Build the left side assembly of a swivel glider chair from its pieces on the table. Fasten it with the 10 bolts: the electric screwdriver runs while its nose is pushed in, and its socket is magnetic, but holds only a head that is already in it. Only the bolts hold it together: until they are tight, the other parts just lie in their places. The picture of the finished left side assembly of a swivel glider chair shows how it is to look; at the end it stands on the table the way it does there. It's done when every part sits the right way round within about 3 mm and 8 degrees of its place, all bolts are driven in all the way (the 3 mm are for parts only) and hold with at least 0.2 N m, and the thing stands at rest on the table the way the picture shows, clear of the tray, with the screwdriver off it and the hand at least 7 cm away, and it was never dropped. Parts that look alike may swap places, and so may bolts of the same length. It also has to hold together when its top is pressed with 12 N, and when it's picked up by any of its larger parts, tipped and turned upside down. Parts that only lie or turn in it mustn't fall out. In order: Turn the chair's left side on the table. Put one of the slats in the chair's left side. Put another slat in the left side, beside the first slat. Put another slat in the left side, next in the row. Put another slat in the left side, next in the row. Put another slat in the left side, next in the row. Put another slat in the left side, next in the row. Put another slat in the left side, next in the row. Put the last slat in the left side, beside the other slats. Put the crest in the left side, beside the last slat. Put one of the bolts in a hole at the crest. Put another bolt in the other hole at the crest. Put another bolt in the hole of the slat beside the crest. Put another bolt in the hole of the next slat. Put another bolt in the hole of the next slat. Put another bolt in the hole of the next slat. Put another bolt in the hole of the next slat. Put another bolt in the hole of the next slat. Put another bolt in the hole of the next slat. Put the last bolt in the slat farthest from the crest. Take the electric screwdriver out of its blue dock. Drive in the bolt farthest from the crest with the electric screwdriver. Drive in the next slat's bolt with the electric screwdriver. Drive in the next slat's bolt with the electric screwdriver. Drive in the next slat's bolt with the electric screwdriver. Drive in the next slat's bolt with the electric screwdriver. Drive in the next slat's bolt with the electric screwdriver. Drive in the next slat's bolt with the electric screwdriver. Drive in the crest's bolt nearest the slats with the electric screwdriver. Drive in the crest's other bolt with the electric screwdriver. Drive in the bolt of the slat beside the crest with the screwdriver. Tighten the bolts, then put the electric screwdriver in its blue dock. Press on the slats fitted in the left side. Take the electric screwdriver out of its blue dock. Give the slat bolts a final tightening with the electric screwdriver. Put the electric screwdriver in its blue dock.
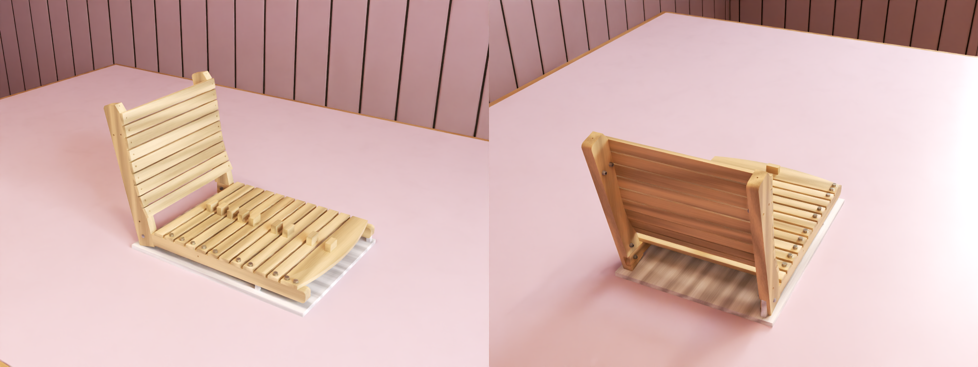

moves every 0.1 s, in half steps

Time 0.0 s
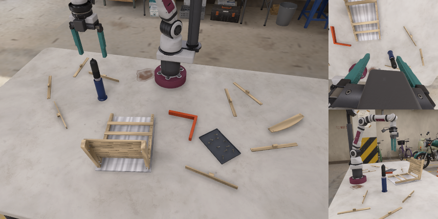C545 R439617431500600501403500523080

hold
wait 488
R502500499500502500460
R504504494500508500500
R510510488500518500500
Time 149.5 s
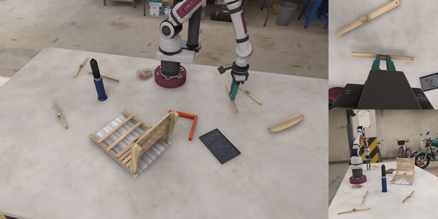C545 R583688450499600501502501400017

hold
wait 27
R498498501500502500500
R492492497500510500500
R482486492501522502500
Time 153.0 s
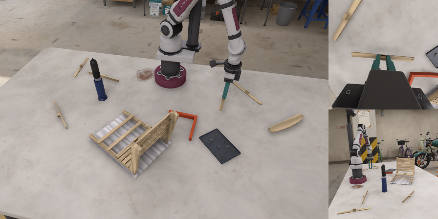C545 R571682446498600503458501409017

R422486476500570506500
R420488475500570506500
R416490472500570506500
R415490473500570506500
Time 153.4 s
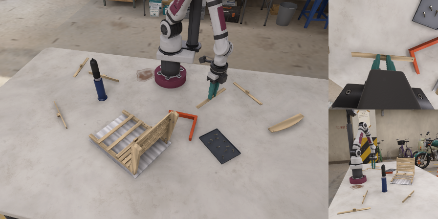C545 R555680441497600505420501440017

R413488474501570508500
R415488475499570509500
R415486475498570507500
R415488475498570507500
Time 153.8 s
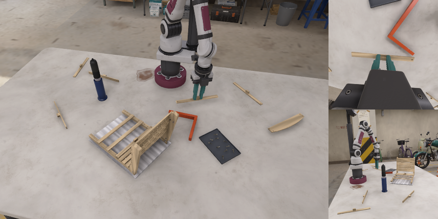C545 R538677436497600506401498485017

R415490475498570507500
R415492473499570509500
R414494471498568507500
R414494471498570507500
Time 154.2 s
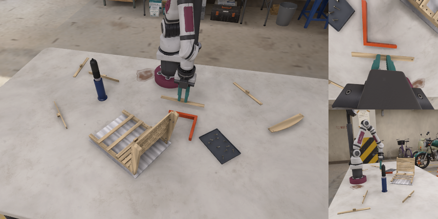C545 R521676431497600507406495533017

R416494472497570508500
R418492471497570508500
R420492471497568508500
R421492466497570508500
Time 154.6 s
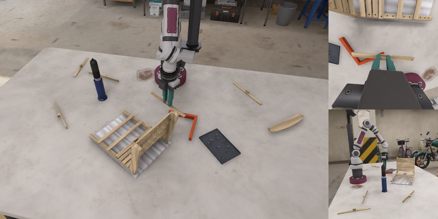C545 R504674425497600507433493574017

R423494461496570506500
R425494456495570504500
R429496450493570505500
R434500444493570505500
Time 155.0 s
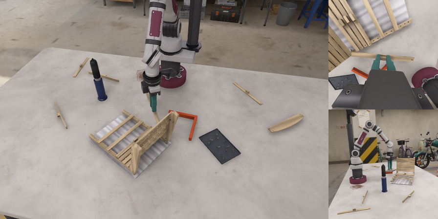C545 R490673416498600506477494597017

R436502439493570503500
R440504433492570501500
R445508429492570501500
R450514425492568501500
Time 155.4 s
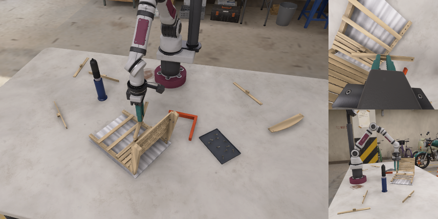C545 R478674402499600502526498597017

R454522425491568499500
R459532432491564499500
R469542448493550498500
R479544463496534500500
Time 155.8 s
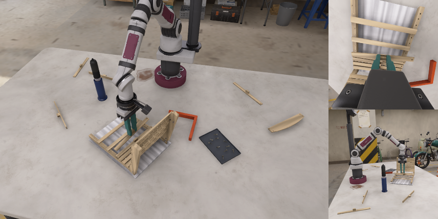C545 R471681390501600499561500579017

R490534480496518500500
R497522493
hold
R500504500
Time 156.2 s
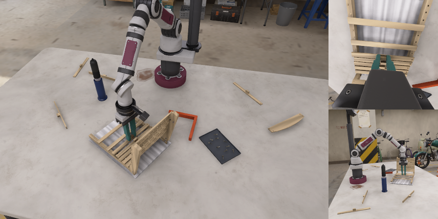C545 R470685389501600497565502576017

hold
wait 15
R501502497503500501500
R501506497
R500508500
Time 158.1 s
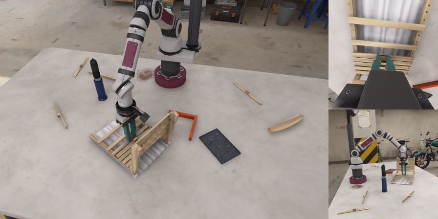C545 R470686388500600498565501576017

R501508502
R501506502
hold
R500504500500500500514
